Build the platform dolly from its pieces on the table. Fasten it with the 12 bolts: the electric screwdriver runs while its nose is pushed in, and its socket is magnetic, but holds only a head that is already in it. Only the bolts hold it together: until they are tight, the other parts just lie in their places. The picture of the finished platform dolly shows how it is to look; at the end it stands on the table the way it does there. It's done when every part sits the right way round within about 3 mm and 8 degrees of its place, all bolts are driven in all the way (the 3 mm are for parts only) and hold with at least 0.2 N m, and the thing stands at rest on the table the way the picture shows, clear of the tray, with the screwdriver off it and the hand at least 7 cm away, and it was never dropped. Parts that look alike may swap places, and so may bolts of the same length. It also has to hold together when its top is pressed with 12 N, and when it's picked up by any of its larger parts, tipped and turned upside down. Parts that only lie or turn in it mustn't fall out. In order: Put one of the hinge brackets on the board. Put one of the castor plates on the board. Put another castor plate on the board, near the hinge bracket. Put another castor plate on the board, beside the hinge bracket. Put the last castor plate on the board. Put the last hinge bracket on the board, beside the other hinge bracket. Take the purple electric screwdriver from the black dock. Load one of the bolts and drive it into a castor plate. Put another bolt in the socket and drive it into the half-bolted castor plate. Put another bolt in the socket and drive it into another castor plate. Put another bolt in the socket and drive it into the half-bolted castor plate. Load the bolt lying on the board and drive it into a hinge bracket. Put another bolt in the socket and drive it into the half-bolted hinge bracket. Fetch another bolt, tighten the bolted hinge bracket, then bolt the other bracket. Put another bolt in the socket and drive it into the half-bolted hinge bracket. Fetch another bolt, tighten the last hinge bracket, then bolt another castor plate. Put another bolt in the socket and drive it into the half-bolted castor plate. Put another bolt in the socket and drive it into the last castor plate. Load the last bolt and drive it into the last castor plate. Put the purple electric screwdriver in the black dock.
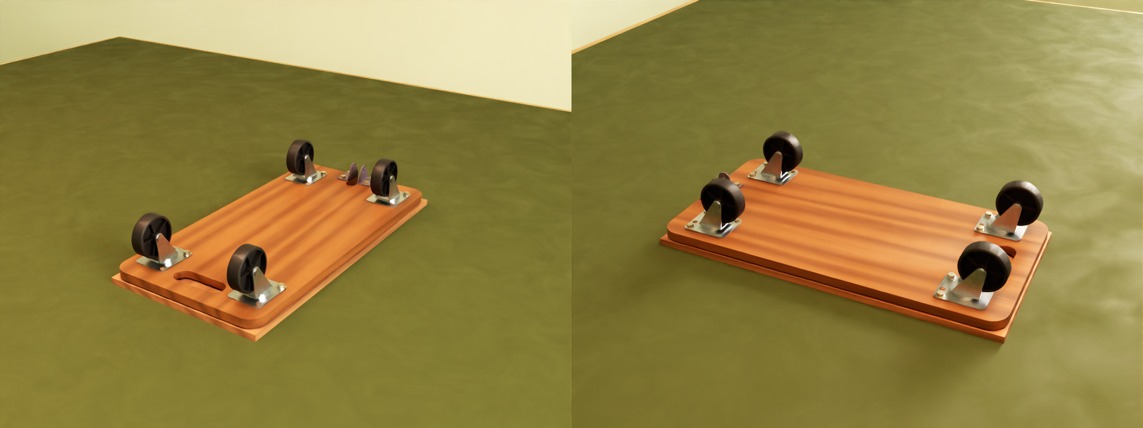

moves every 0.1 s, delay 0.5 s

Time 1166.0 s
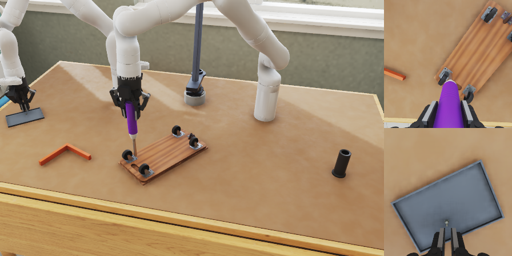C535 R319711584501600499400501491008e351570622 L451666503495600498598505479035e528575529

hold
hold
hold
hold
hold
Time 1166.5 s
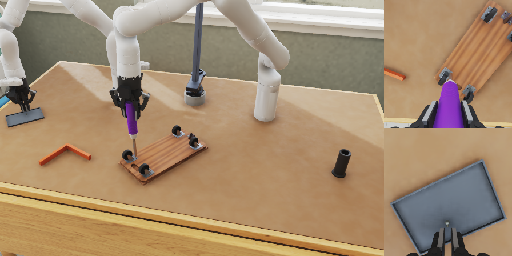C535 R319712584500600500400500491008e351570621 L451666503495600498598505479035e528575529

hold
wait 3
R500502500500499500500 L500500500
R500504500500498500500 L501502499
R501506501500498500500 L501503499
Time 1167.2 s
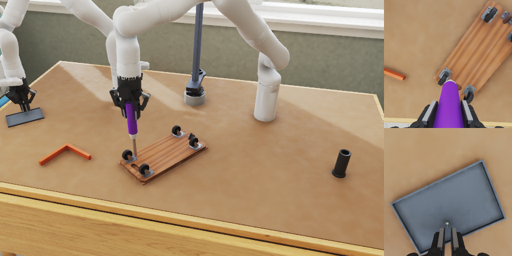C535 R319712584500600500400500491008e351570621 L451666503495600498598505479035e528575529

R501507501500498500500 L501502499
R501507500 L500500500
R500505500 L499500500
L500500500
R499501500
L501499501
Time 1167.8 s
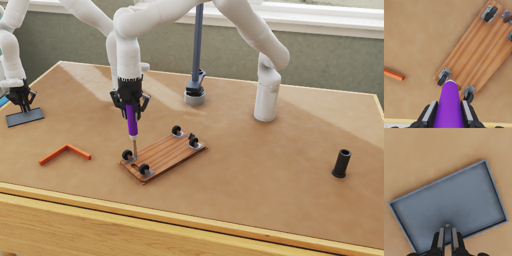C535 R319713584500600500401500489008e350571621 L451667503495600498598505479035e528575529

L500499501
L499499501
R500501500 L498499500
L499500500
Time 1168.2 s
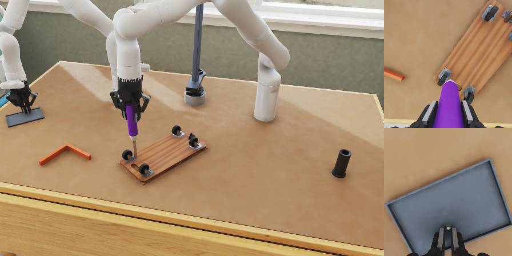C535 R319715584500600499401500488008e349572621 L451668503495600498598505478035e528575529

L500500500
L501501500
hold
hold
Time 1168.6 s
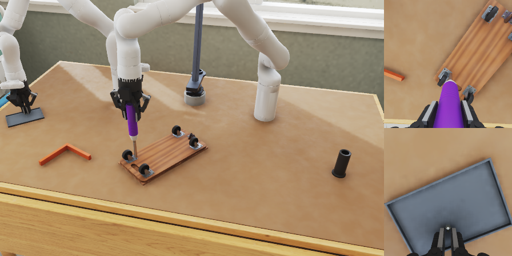C535 R319715584500600500401500488008e349572621 L451668503495600498598505479035e528575529

L500502500
hold
hold
hold
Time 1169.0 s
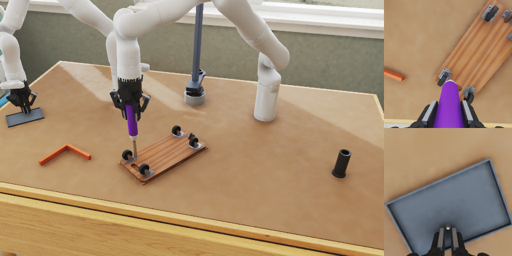C535 R319715584500600500401500488008e349572621 L451668503495600498598505479035e528575529

hold
hold
hold
hold
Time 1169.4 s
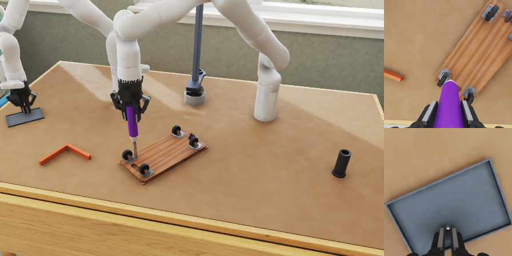C535 R319715584500600500401500488008e349572621 L451669503495600498598504479035e528575529

hold
hold
R500501500500500500492
hold
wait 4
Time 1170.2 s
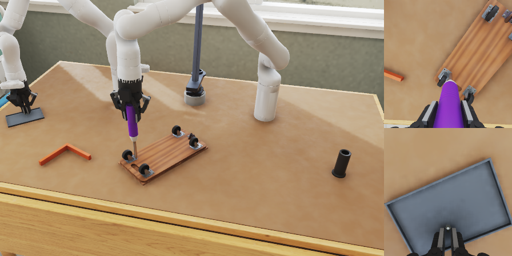C535 R319715584500600500401500488008e349572621 L451669503495600498598505479035e528575529

hold
hold
hold
hold
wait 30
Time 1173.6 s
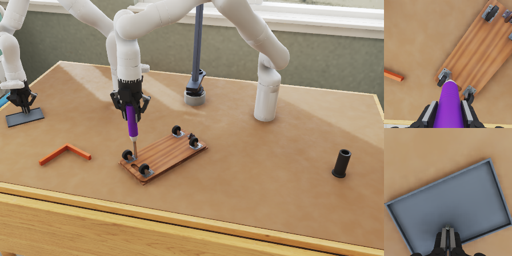C535 R319715584500600499401500488002e349572621 L451669503495600498598505479035e528575529

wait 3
R500499500
R500496500
R500489499500499500500
R501480497
R505477490501496499500
R509478480503492498500
R515484469504487496500
R519490461505483495500e494506475
R523496457505481494500
